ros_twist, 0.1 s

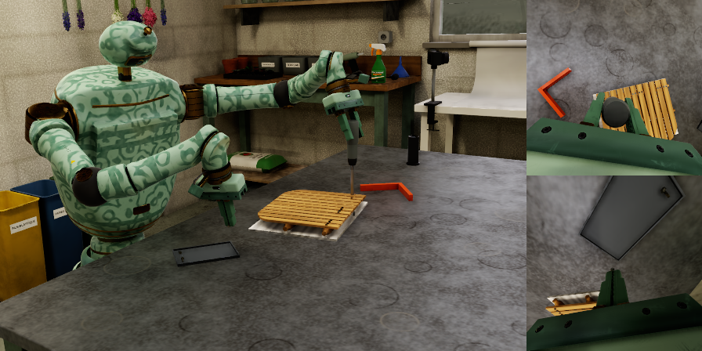R 591 -21 826, -3 25 -97, -92 -38 -7, 2. L 664 390 979, 42 -3 -91, -7 -100 0, 34. Base. Camera 1631 -921 1314, -69 68 -26, 71 71 -4

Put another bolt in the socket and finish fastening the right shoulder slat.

right_twist: {linear: {x: 0.009, y: 0.043, z: 0.017}, angular: {x: 0.48, y: 0.65, z: -1.62}}
right_gripper: {position: 0.000}
left_twist: {linear: {x: 0.000, y: 0.000, z: 0.000}, angular: {x: 0.00, y: 0.00, z: 0.00}}
left_gripper: {position: 0.024}
cmd_vel: {linear: {x: 0.000, y: 0.000}, angular: {z: 0.00}}
